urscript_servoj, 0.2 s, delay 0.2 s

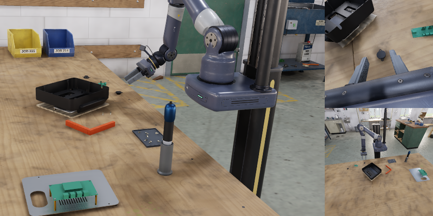R joints 73 59 112 105 52 10, 335 -317 70, 82 -6 -58, -7 -100 0, 48. Torso joints 528. Base. Camera 1028 1602 664, -39 -86 -33, -92 39 8
servoj([1.2714, 1.0297, 1.9632, 1.8346, 0.9112, 0.1778])
rq_move(143)
set_torso([0.528])
set_base([0.000, 0.000, 0.0000])

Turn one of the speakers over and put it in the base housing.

servoj([1.2104, 1.1616, 1.8846, 1.9354, 0.9197, 0.1113])
rq_move(153)
set_base([0.000, 0.000, -0.0001])
